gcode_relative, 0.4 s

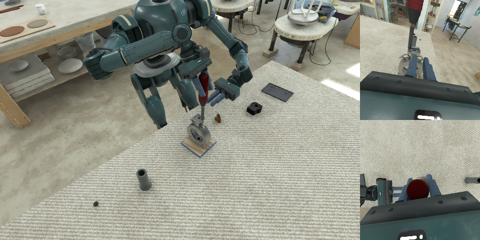R 535 -180 332, 50 8 -86, 16 -99 0, 35. L 487 -99 195, 0 -98 -20, -100 0 0, 16. Base. Camera 973 -618 836, -56 40 -73, 63 78 -5

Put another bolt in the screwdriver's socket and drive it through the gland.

T1 G91 G1 X1.0 Y-0.5 Z-1.6 A0.0 B0.0 C0.0 S0.5
